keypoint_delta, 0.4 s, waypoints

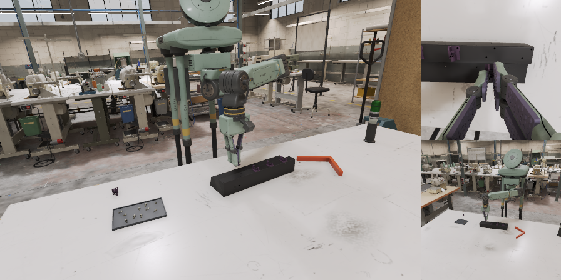R 64 326 714, 0 100 0, -87 0 -50, 8. Base. Camera 429, -2 34 94, 100 6 0

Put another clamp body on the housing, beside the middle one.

R505504493496501498504501502
